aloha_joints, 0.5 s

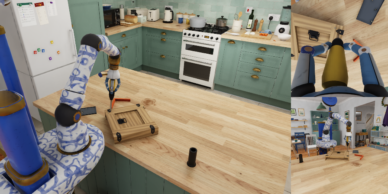R joints -9 35 13 87 -1 65 -18, 514 177 206, -14 6 -99, 77 63 -7, 30, tips 0 -30 146, 18 8 145, -17 7 145. Torso joints 534. Base. Camera -387 -743 868, 71 51 -49, 58 -81 0
[-0.165, 0.609, 0.222, 1.519, -0.019, 1.137, -0.313, 0.21, 0.000, -0.030, 0.146, 0.018, 0.008, 0.145, -0.017, 0.007, 0.145, 0.534, 0.000, 0.000, 0.000]

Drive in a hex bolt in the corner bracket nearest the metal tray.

[-0.181, 0.580, 0.217, 1.558, -0.034, 1.105, -0.291, 0.10, 0.000, 0.006, 0.126, -0.007, -0.015, 0.124, 0.008, -0.016, 0.123, 0.534, 0.000, 0.000, 0.000]
